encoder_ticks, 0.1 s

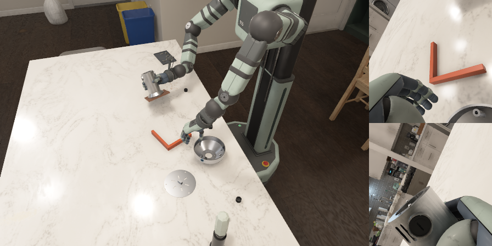R joints 45 25 81 78 -52 19 -5, 591 -21 904, 55 78 30, 81 -42 -40, 38, tips 13 14 103, 17 66 104, 3 63 105, -11 66 102. L joints 122 33 -8 98 -17 -5 -61, 490 339 853, -11 7 -99, -85 50 13, 34, tips 13 -16 104, 18 -62 105, 3 -63 105, -10 -63 102. Torso joints 765. Base. Camera 733 978 1613, -22 -68 -70, -95 31 -1
2564,2336,2971,2939,1457,2268,1993,38,13,14,103,17,66,104,3,63,105,-11,66,102,3431,2424,1961,3164,1860,1996,1355,34,13,-16,104,18,-62,105,3,-63,105,-10,-63,102,765,0,0,2048

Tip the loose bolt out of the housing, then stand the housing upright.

2552,2357,2992,2952,1466,2249,2080,23,15,45,95,17,47,101,4,52,101,-10,60,101,3431,2424,1961,3164,1860,1996,1355,34,13,-16,104,18,-62,105,3,-62,105,-10,-63,102,765,0,0,2048
